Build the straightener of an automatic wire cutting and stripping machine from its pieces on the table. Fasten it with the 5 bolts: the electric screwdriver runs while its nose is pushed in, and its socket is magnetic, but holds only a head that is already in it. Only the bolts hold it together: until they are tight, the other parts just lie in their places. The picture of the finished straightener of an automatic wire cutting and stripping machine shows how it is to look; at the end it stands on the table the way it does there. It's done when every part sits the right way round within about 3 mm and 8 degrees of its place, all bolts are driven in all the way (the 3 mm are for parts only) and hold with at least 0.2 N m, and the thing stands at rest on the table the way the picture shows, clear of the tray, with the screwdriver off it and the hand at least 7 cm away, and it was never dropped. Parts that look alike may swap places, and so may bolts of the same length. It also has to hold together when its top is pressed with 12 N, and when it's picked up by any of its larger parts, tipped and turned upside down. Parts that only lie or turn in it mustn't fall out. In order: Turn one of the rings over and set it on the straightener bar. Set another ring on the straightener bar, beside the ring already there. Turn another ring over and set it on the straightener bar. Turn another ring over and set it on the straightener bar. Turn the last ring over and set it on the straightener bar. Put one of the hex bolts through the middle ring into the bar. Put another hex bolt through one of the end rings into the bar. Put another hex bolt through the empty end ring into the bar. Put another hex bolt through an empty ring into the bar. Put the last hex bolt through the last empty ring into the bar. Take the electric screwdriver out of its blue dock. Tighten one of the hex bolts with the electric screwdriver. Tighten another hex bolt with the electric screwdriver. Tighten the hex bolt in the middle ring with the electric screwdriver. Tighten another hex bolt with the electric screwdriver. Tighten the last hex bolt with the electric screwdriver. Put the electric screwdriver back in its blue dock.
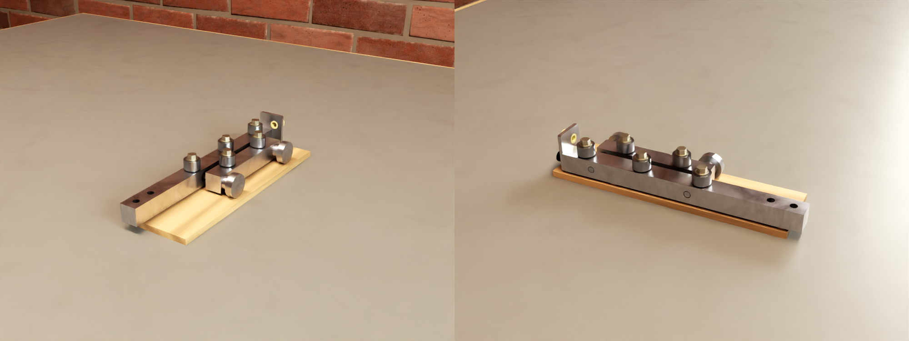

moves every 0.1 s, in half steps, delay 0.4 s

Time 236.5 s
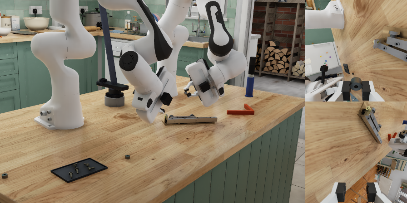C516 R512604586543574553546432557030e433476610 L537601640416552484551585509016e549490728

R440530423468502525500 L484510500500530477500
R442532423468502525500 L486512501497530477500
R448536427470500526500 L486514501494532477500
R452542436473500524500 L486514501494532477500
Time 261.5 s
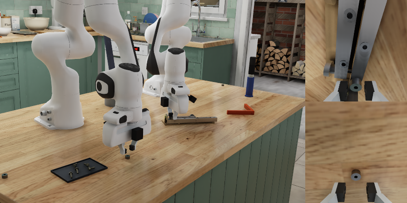C516 R483632547500600500565500576030e441487592 L525629640500600500539500408024e528493718

R500504500
hold
hold
R500500500500500500482
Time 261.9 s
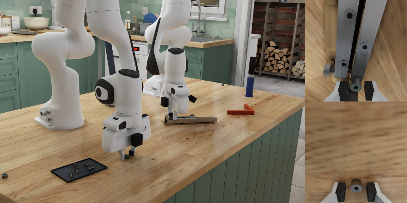C516 R482636547500600500565500576030e443489589 L525629640500600500539500408024e528493718

hold
hold
hold
hold
hold
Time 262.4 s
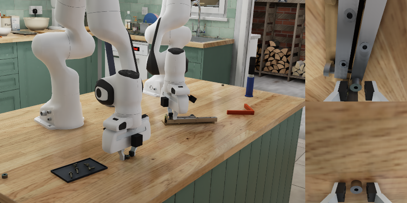C516 R482636547500600500565500576025e443489589 L525629640500600500539500408024e528493718

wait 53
L500498500
R500490500 L498490501
R501480502 L498480501
R503470508500502500500 L502464506
R508464519500504500500 L508450514502496499506
R516462536500508500500 L515432529500488500500
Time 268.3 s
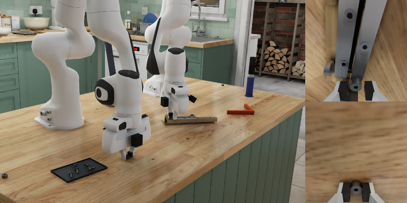C516 R482635547500600500565500576016e443489589 L525628640500600500539500408024e528493718

R525464552500512500500 L519422541500478500500
R532470567500516500500 L524420550500470500500
R537472573500518500500 L523424553503464500500
R541476582501520502500 L528426555503462500500
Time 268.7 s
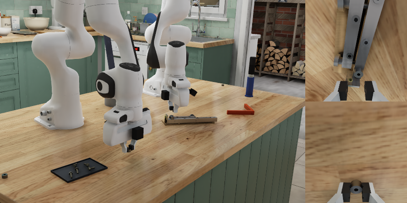C516 R483629550501600499567500575016e441486593 L526620642500600500541500409026e528489723

R545478590501520502500 L526426556503462500500
R547482595500522500500 L527428557501462502500
R547484595500522500500 L527428560500462500500
R547486595502522499500 L529432563502462499500
